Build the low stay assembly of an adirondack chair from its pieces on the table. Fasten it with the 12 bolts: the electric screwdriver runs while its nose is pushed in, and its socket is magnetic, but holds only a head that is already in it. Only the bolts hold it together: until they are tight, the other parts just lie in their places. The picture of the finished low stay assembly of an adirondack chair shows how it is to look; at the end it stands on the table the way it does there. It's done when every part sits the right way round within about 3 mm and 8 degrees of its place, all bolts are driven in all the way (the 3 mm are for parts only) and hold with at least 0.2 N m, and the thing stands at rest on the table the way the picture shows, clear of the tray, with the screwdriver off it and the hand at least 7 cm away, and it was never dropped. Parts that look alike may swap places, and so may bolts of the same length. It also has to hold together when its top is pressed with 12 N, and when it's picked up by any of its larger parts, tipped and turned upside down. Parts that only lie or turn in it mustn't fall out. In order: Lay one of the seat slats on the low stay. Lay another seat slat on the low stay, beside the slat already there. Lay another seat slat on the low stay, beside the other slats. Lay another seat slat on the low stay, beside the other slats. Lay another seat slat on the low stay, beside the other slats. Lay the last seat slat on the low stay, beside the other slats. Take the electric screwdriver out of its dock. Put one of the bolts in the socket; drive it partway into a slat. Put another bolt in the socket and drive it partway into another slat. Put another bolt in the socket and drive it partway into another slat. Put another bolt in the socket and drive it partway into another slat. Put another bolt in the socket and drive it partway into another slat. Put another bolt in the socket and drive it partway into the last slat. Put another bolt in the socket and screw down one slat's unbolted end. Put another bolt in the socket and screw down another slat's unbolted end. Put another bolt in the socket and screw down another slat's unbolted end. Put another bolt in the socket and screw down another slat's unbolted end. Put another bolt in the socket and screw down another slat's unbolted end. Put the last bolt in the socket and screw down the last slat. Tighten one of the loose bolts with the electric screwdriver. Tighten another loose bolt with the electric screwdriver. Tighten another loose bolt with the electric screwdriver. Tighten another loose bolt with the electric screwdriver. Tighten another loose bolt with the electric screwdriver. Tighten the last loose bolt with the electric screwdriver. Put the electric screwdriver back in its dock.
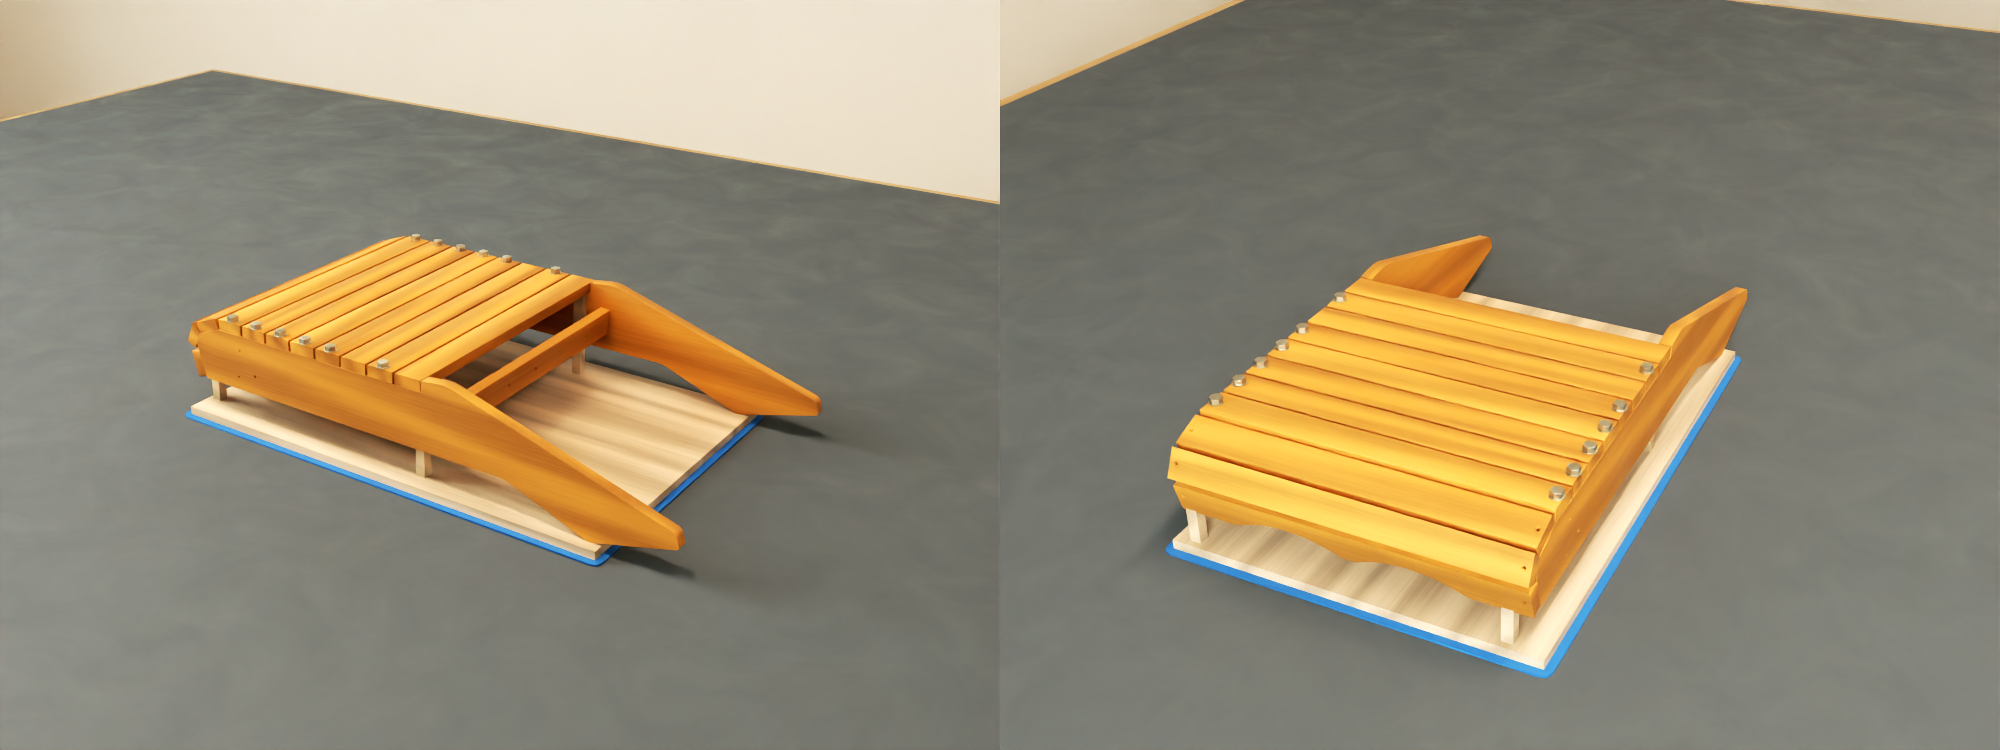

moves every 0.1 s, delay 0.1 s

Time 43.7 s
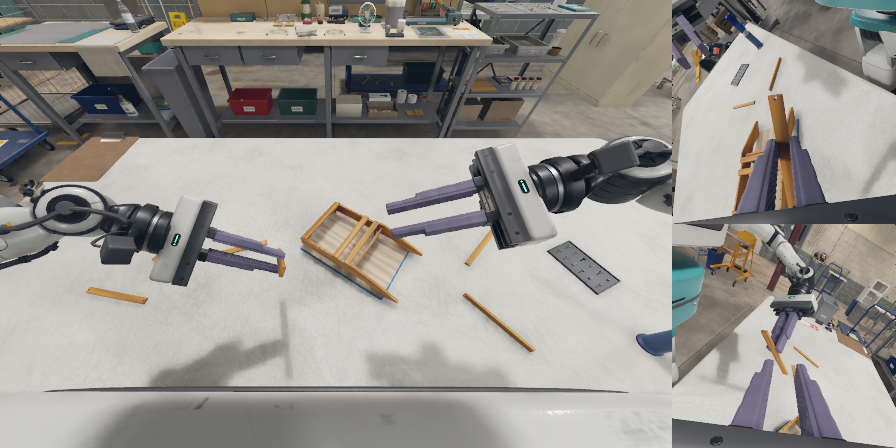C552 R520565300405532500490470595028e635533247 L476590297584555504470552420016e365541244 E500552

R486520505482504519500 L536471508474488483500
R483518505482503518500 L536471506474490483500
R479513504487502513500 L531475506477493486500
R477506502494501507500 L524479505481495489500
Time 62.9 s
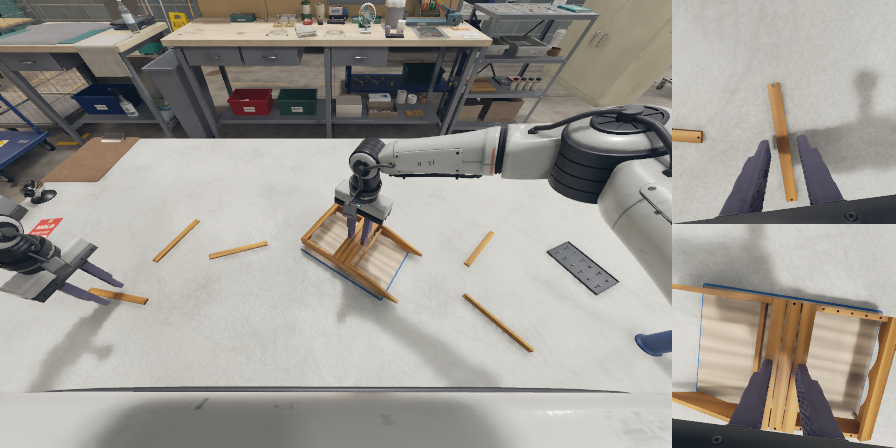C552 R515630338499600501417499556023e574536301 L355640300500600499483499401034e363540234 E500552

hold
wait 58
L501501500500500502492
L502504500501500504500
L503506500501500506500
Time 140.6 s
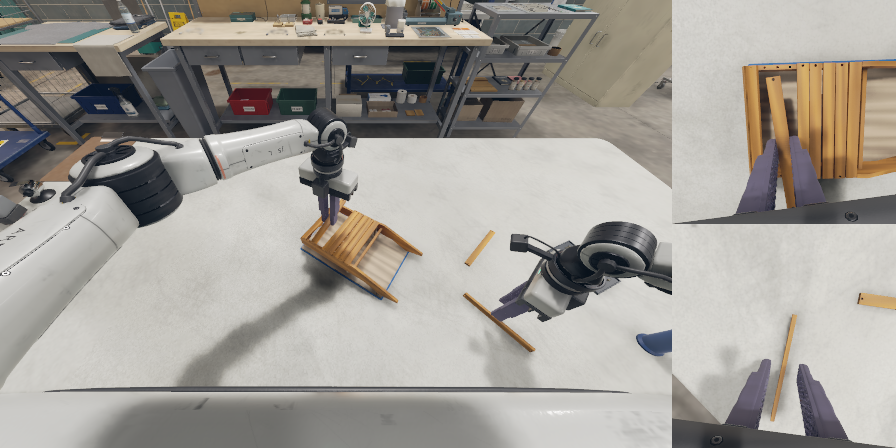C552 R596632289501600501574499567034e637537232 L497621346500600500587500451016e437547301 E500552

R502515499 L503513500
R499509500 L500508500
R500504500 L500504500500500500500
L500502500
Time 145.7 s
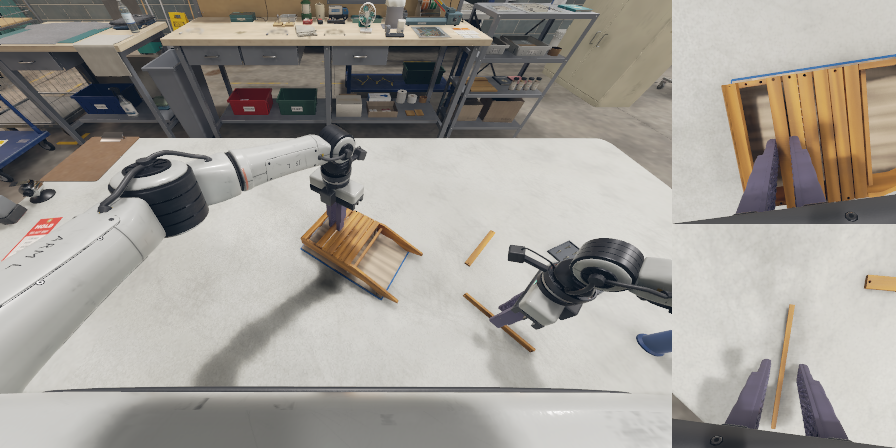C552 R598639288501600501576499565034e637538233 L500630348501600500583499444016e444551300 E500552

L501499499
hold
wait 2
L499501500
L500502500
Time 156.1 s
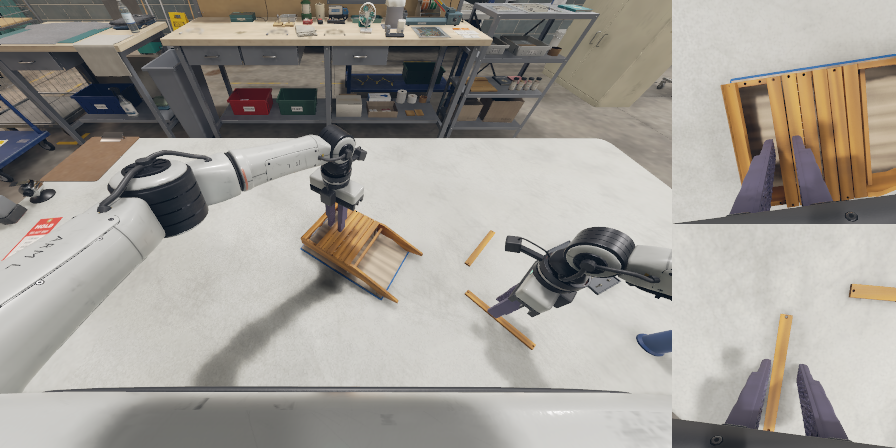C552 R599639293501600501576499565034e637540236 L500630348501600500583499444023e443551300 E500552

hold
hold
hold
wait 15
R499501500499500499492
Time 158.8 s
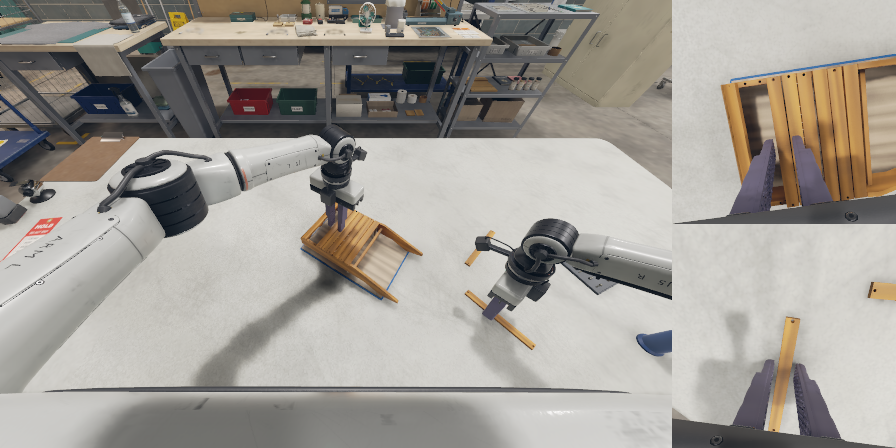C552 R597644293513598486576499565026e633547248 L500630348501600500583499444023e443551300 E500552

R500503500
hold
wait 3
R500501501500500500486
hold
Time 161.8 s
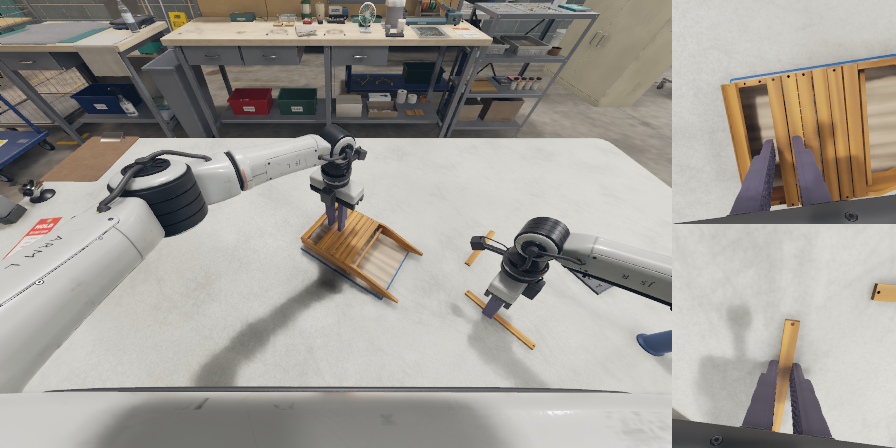C552 R597644293514598484576499565016e632552248 L500629348501600500583499444023e443551300 E500552

R494467500500499503500 L500485500500500500504
R486463502500497507500 L499481496500502496500
R474471503501495512500 L498479490500505491500
R466477503501493515500 L497479486500508486500
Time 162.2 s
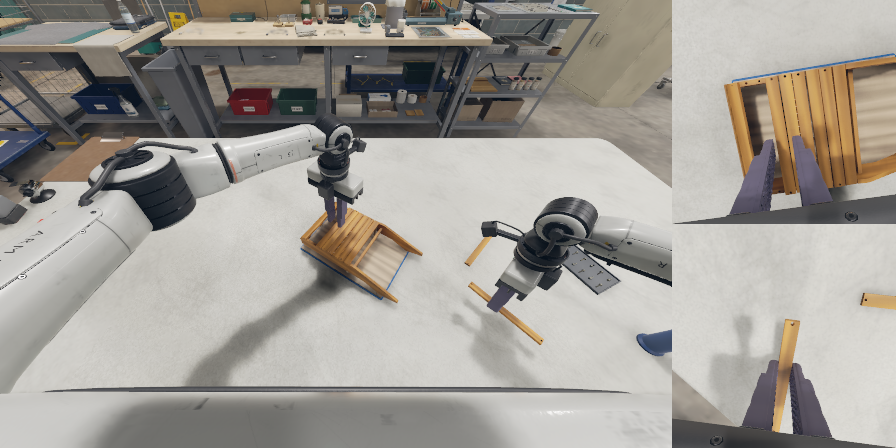C552 R592631293507599485574505567016e633548246 L500622347505600500581496442023e440549300 E500552

R465479504501492516500 L496482484501510484500
R464480504502492516500 L496484483502511483500
R464480504503493516500 L497484482502510482500
R465480504503493516500 L497484482503510482500
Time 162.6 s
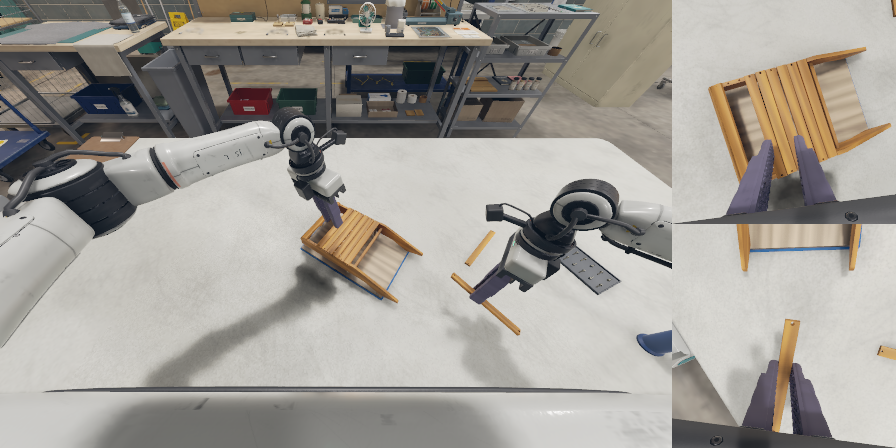C552 R576622295485598488562519576016e634546245 L498614339529596501569480430027e419550297 E500552

R466480503503493516500 L496484482503510483500
R467480503504493516500 L496484482504510483500
R467480503505493516500 L496483482505509483500
R466479504505494516500 L496483482505509483500
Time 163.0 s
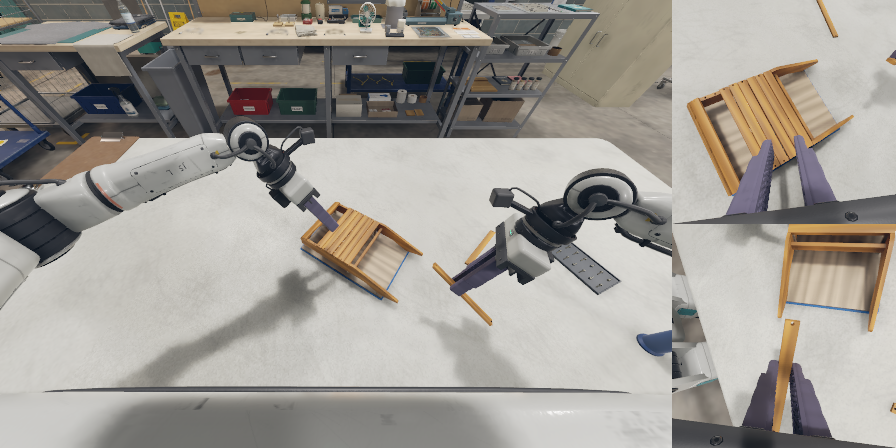C552 R560611296460591491546528584016e634545244 L496605330556583501548469418027e398555286 E500552

R466479504505494516500 L496482483505509483500
R466479504506494516500 L496482484506508482500
R466479503506494515500 L495482483507507482500
R466478503506494515500 L494481482508507483500
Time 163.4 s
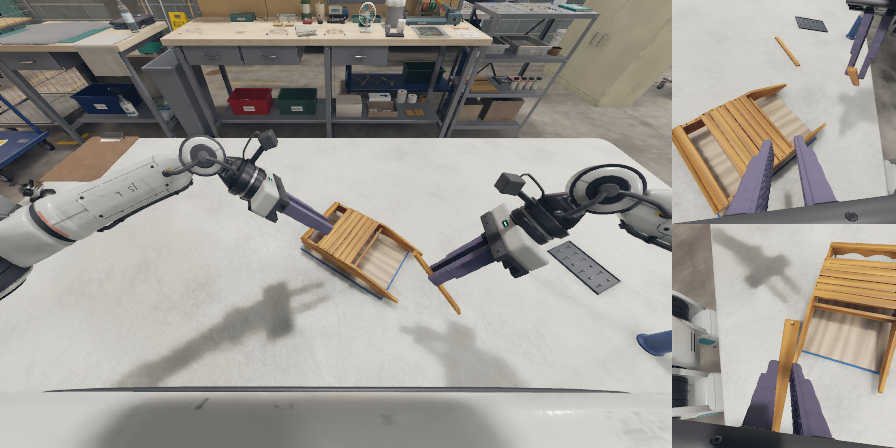C552 R547603298443582493533530590016e634546245 L494598324574567500531467411027e389559277 E500552

R467477503507494516500e498501504 L494481483508507483500
R467477504507495516500 L495481483508506483500
R467478504508496515500 L495481483509505482500
R467478504508496515500 L494481483509505482500
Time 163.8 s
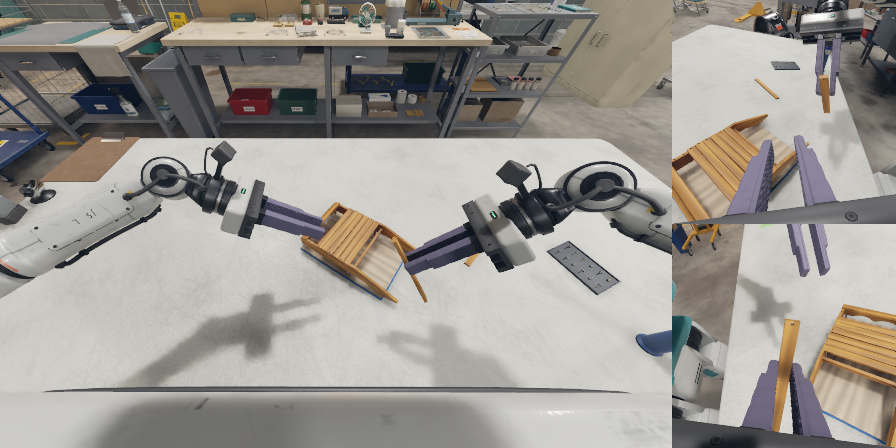C552 R532593299426567495518526595016e633548247 L492590316589546501514473405027e380563264 E500552

R468477504508496515500 L493481483510504483500
R468477504508496515500 L493481482510503483500
R467477504509497515500 L494480482510503482500
R467477504509498515500 L498481483510503483500
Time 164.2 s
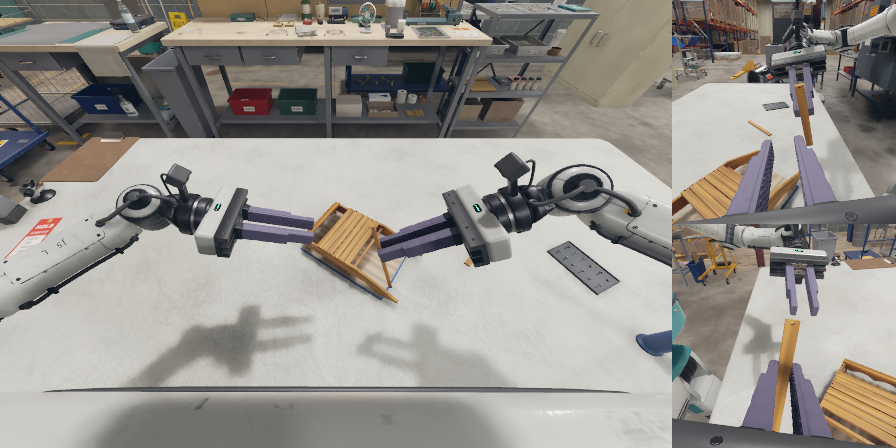C552 R518583301413549498507517598016e631553250 L488582308598521501504486401027e375567251 E500552

R468477503509498515500 L503481483510502483500
R472479503508498514500 L510485487507501487500
R477483503507499512500 L515494495504501494500
R483487503505499509500 L516499499
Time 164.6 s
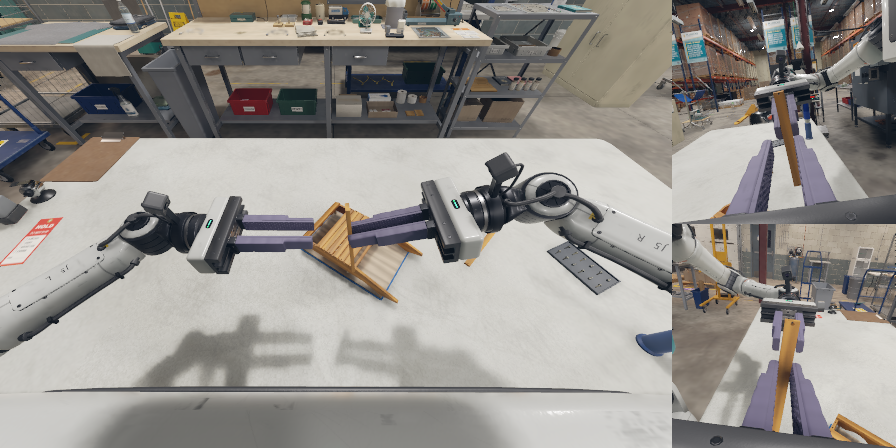C552 R505574302404530500501505600016e627560254 L491575302600501500500498400027e376574243 E500552

R489491501503499506500 L512500500500500500500
R493494500502500503500 L507500500
R496497500502501502500 L504500499
R498499500501500501500 L502500500
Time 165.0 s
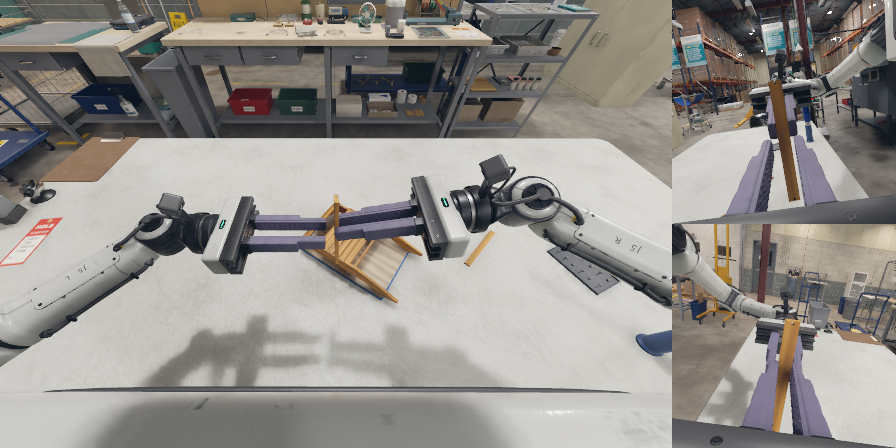C552 R500570302402522501501500600016e624565256 L495575302600500500500499400027e379577245 E500552

Re501497502
hold
hold
hold
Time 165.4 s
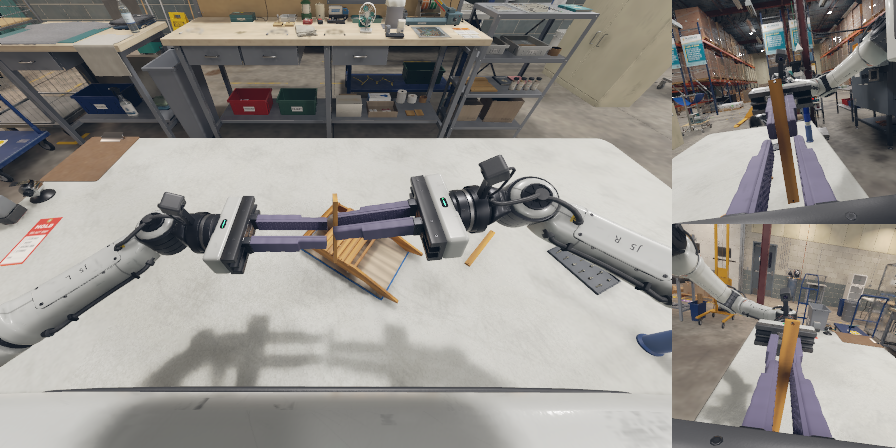C552 R500570302402521501500499600016e624564257 L495575302600500500500499400027e379577246 E500552

hold
R500500500
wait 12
L502500499
L504501499
L505501500
L505501500
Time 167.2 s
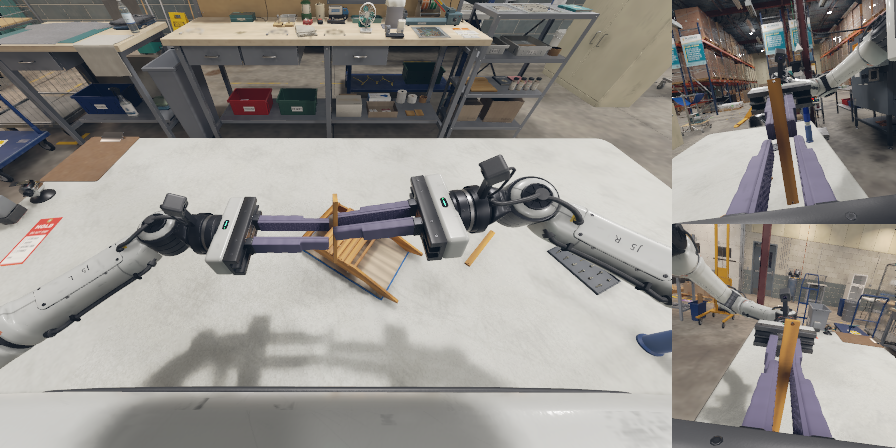C552 R500570302402521501500499600016e624564257 L497575302600500500500499400027e380577246 E500552

L505500500499500500500
L505500500
L504500500
L502500500
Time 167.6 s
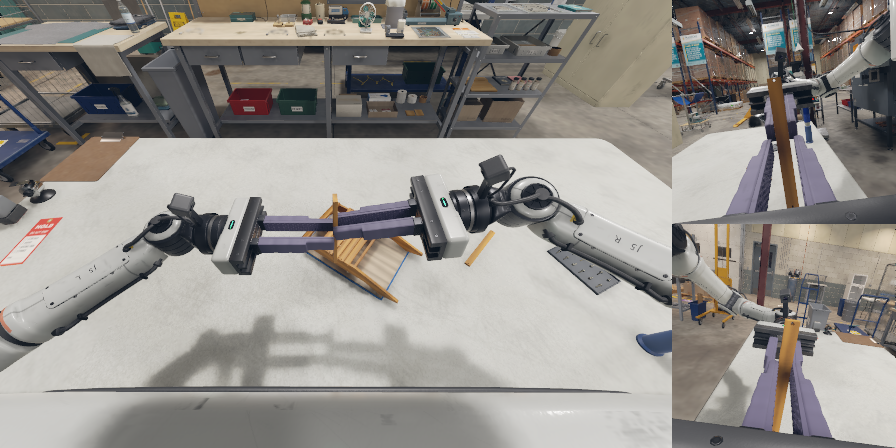C552 R500570302402521501500499600016e624564257 L499575302600500500500498400027e381578247 E500552

L502500500
L501500500
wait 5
L501500500500500500485
hold
hold
hold
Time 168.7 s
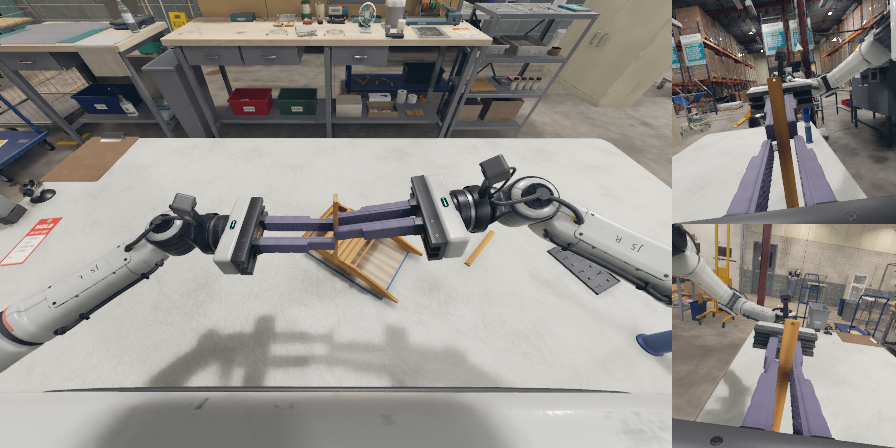C552 R500570302402521500500499600016e624564257 L499575302600500500500498400016e381578247 E500552

hold
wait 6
Le511518491
hold
hold
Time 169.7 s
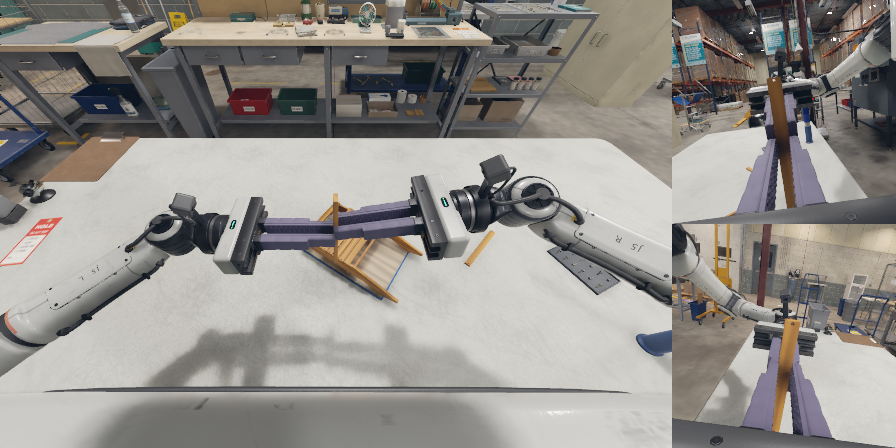C552 R500570302402521500500499600016e624564256 L499575302600500500500498400016e383581246 E500552

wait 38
R499500500500500500514
hold
hold
hold
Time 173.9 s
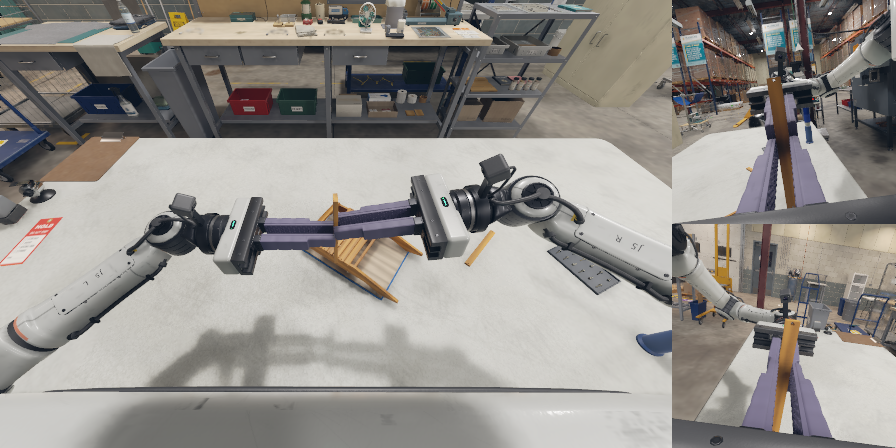C552 R500570302402522500500499600018e624564257 L499575302600500500500498400016e384583245 E500552

hold
L500500502
R499500498
R502500498 L499500502
R506499498500500500505 L496500501
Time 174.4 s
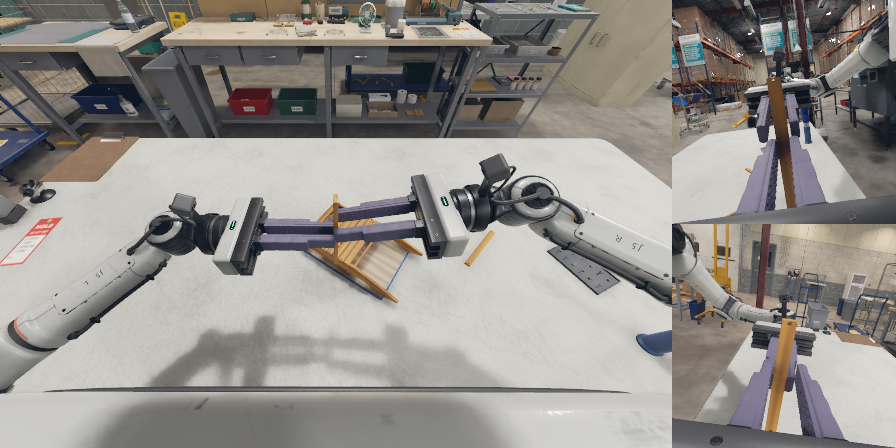C552 R500570303402521501501499600029e624564257 L499575301600500499499498400016e384583245 E500552

R520500502501500498500 L491501501499500502500
R534503504502499496500 L487504503498500503500
R541511508504499492500 L491510509495500508500
R540520513506498488500 L499516515491499514500
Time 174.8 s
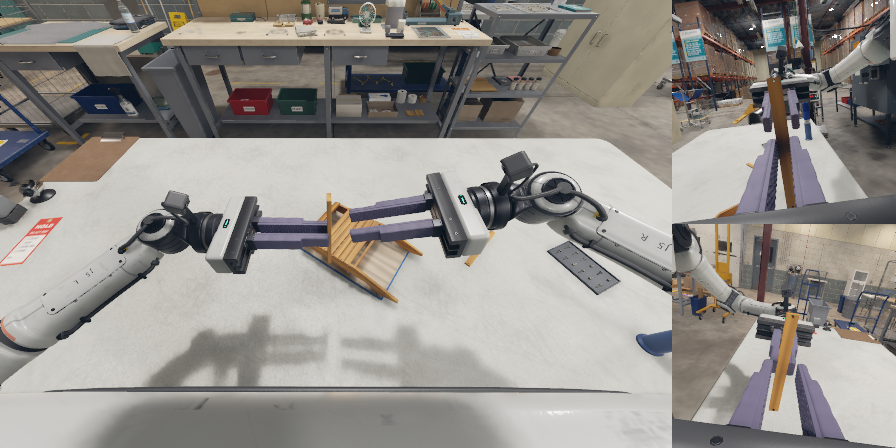C552 R509570303403525501500498600035e628560252 L496576302600503500500497400016e382581244 E500552

R538525515507497485500 L502519519490498518500
R538526514508496484500 L501520520490497519500
R538526513508496484500 L501519519490497519500
R538526514507496485500 L501519519490496518500
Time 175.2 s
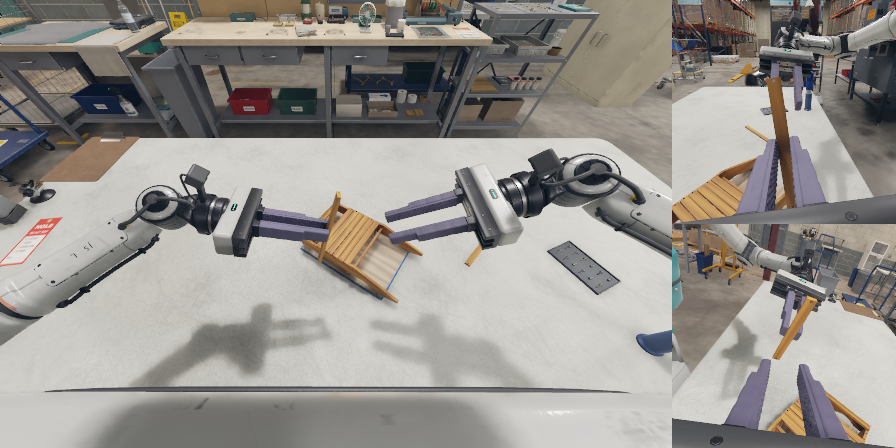C552 R526580309410544500494487599034e631555249 L496584310596527500505482402016e380573255 E500552

R537526514506496485500 L501520518490495518500
R537525514506495484500 L501519518490494518500
R538525513507495484500 L500518518491494518500
R538525513506495485500 L500518518491494518500
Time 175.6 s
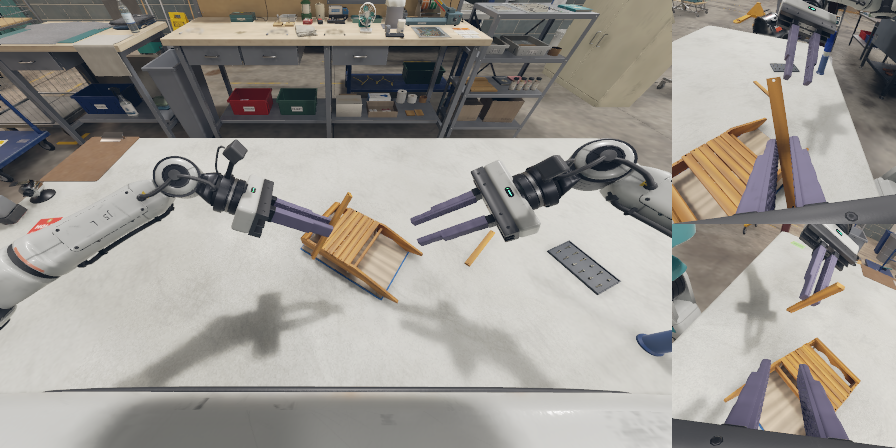C552 R545592316425566501482479596034e631553250 L496593319584555500520469407016e386565270 E500552

R539525514505494485500 L501518518492493518500
R539525515505493484500 L500518519493492518500
R539525514505493484500 L500517519493491518500
R539524513505494484500 L500517518494491518500
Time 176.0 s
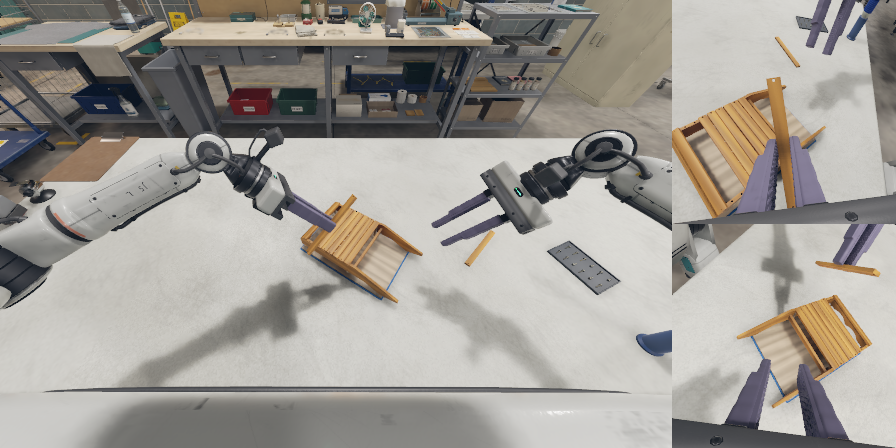C552 R560602321439579500470476592034e630553253 L497600326568573500536466413016e393561279 E500552

R540524513505494484500 L499517517494491518500
R541524514504493484500 L498516517495490518500
R540523514503492485500 L498516518496490518500
R539523514503492485500 L499516519496490518500
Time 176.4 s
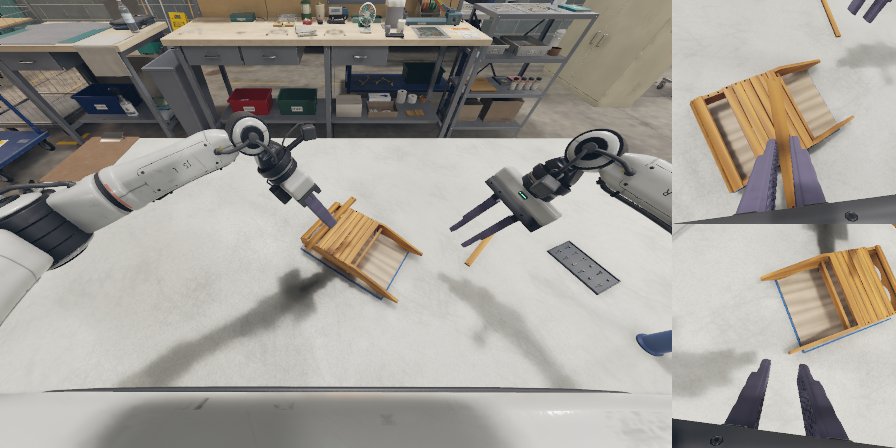C552 R577613327459591501455479587034e628553257 L496608334546589500557470423016e405556290 E500552

R540523514503493484500 L499516519497490518500
R541522513502493484500 L499515518498490518500
R540521514502492484500 L498517518499489518500
R539523513501492485500 L498519518499490517500
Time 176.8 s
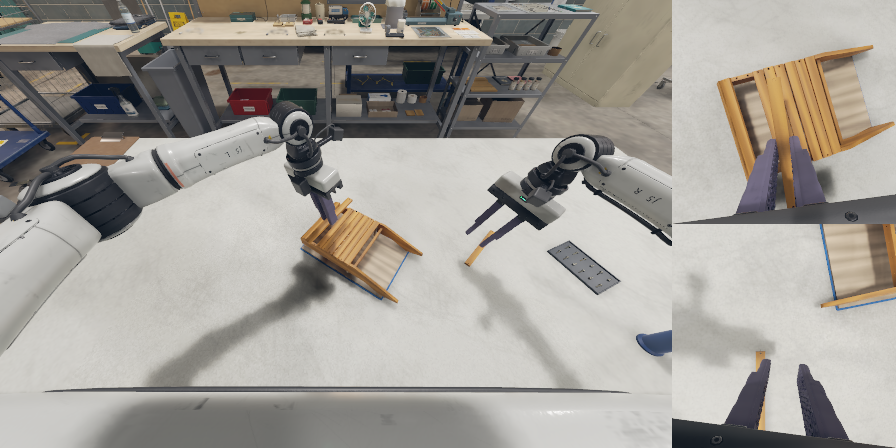C552 R595623333481598501441488580034e625555261 L496615343520598499574484435016e423551298 E500552

R530525510501494488500 L499520513500493512500
R519526507501496492500 L500519507501496507500
R509523503501498496500 L499515502
R503517501 L500510500
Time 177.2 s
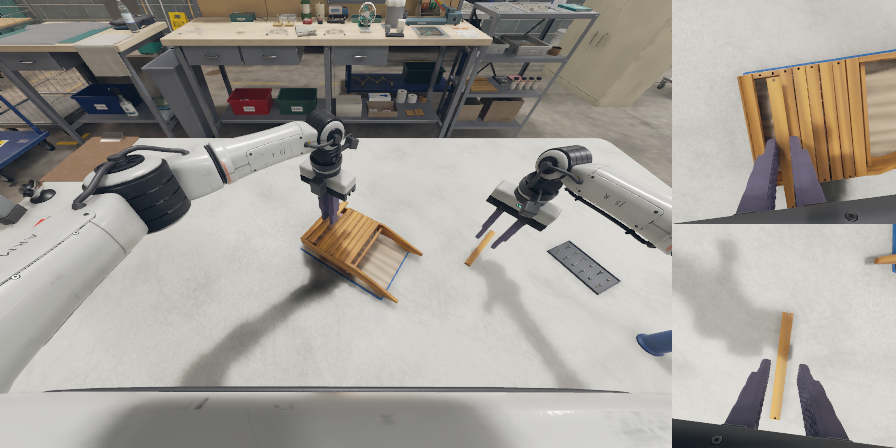C552 R608634338499600500432499573034e622557265 L496624348501600499583499444016e438550300 E500552

R500511500 L500507500
R500506500 L500504500
L500502500
hold
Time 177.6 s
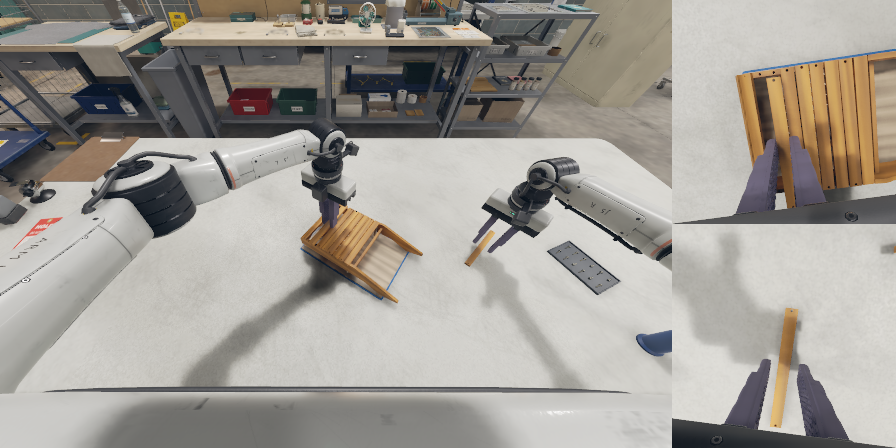C552 R609640338500600501432499573034e621559266 L496627349501600500583499444016e439552299 E500552

hold
hold
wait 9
L501500501
L502501503
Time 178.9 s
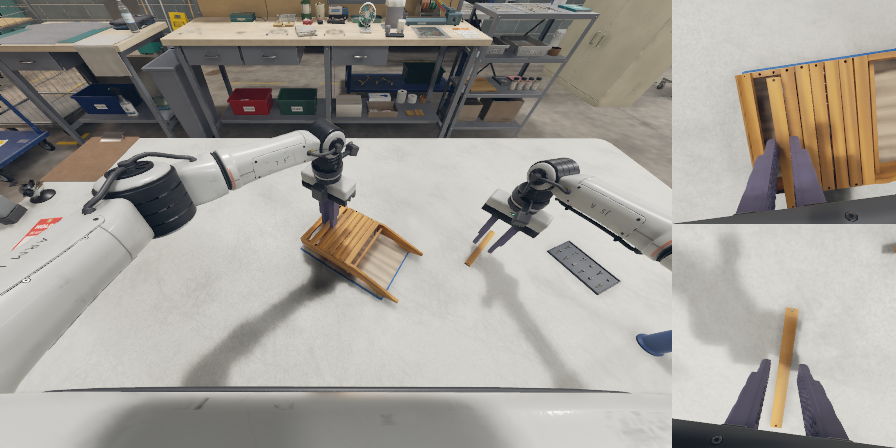C552 R609640338500600501432499573034e621559266 L496627349501600500583499444016e439552299 E500552

L503502504
L503502504
L502502504
L501502503
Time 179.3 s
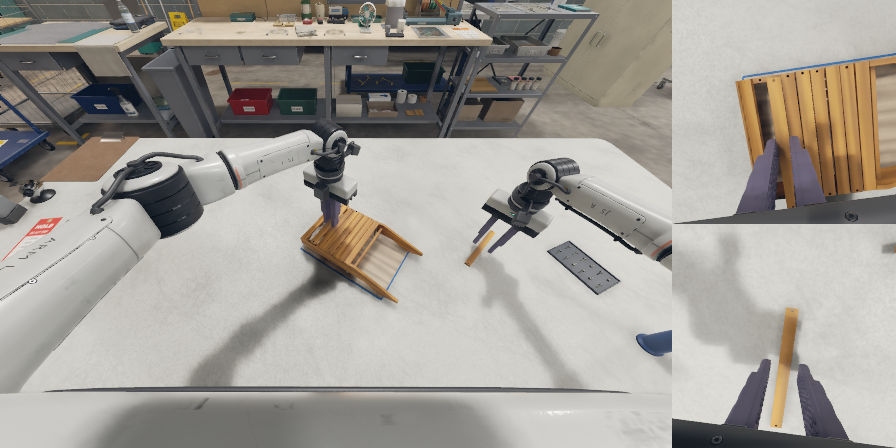C552 R609640338500600501432499573034e621559266 L497628350501600500583499444016e441552299 E500552

L501502501
L500502501
L500502500
L500502500
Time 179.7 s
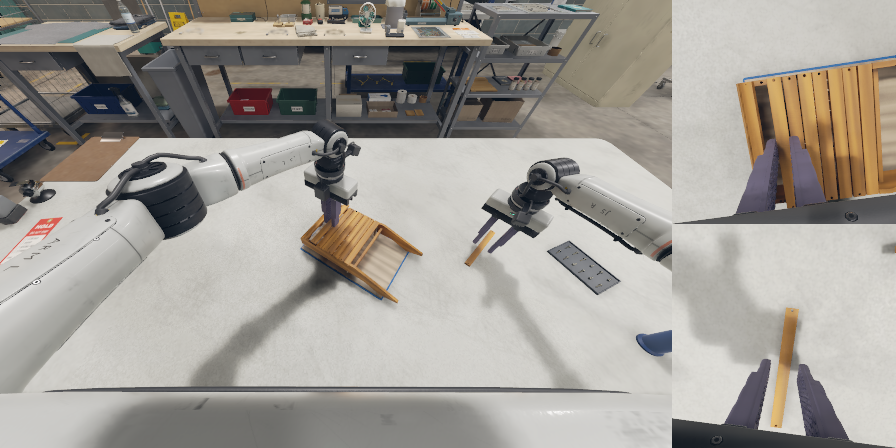C552 R609640338500600501432499573034e621559266 L497629351501600500583499444016e442552299 E500552

L500502500
hold
L500501500
L500501500
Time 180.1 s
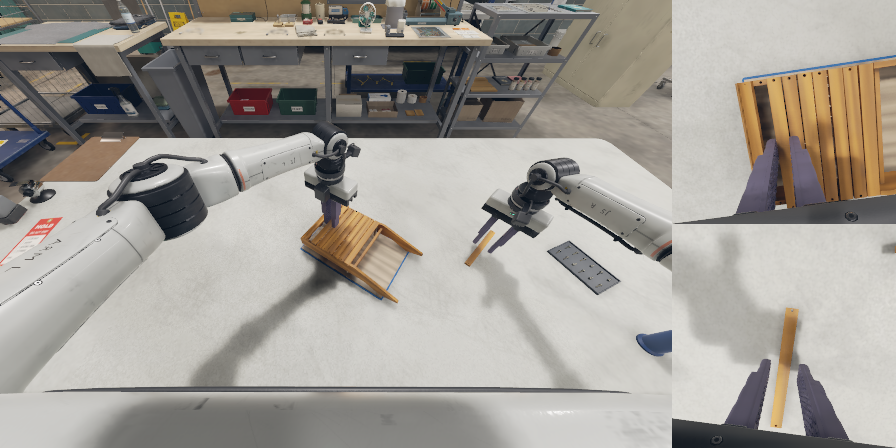C552 R609640338500600501432499573034e621559266 L497629351501600500583499444016e442553299 E500552

L500502500
hold
L500500500
hold
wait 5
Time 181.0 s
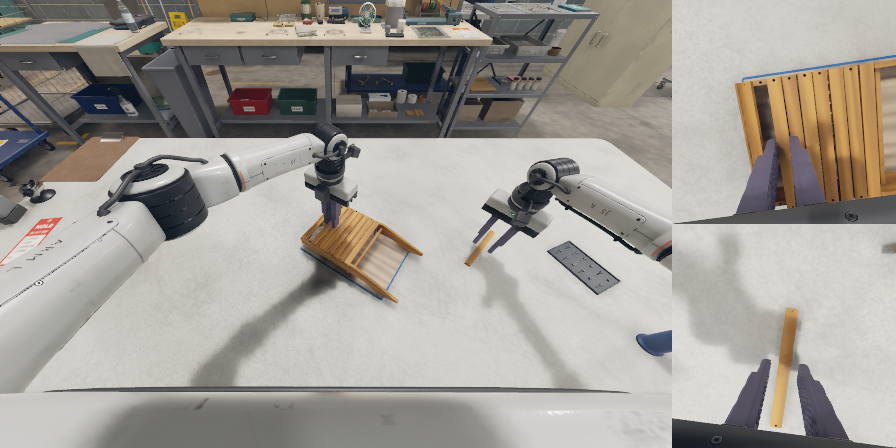C552 R609640338500600501432499573034e621559266 L497630351501600500583499444016e443553299 E500552

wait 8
L500500500500500500514
L500500500500500500507
hold
hold
hold
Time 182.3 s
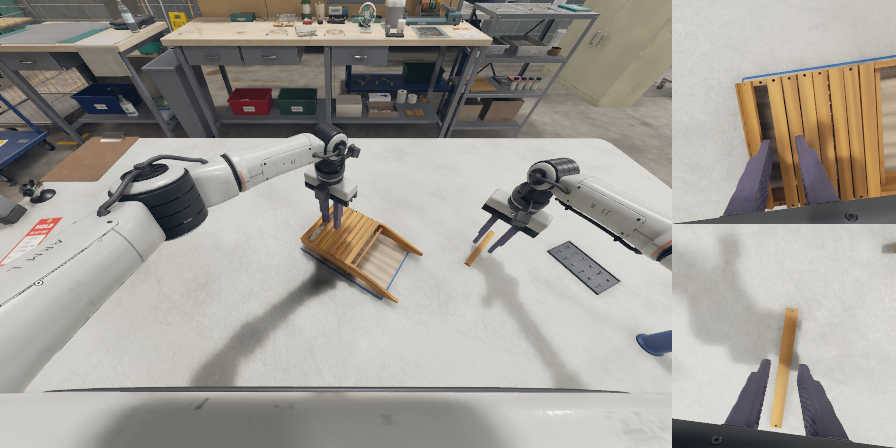C552 R609640338500600501432499573034e621559266 L497630351501600500583499444030e443553299 E500552

hold
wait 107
R500500500500500500492
R500502501
R501504501
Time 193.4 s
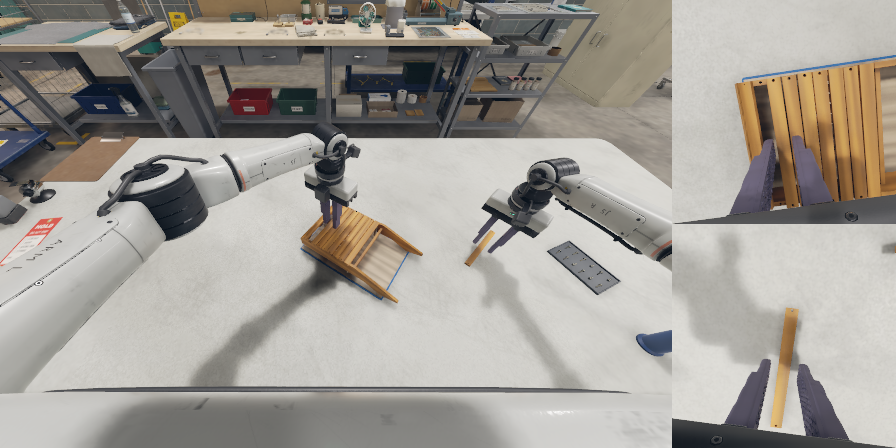C552 R609640338500600501432499573034e621559266 L497630351501600500583499444023e443553299 E500552

R501506502500499500500
R501507502
R501508502
R502508501
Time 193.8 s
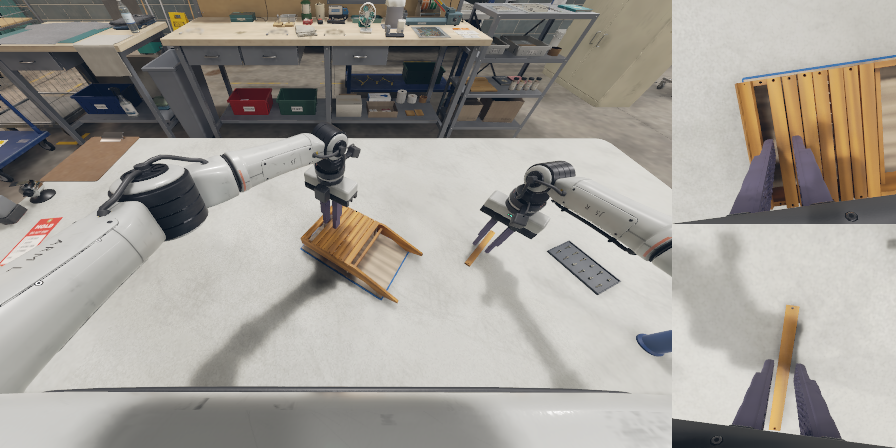C552 R610642339500600501431499572026e620560266 L497630351501600500583499444023e443553299 E500552

R502507501500499500500
R501505501
R501504501
R500503501
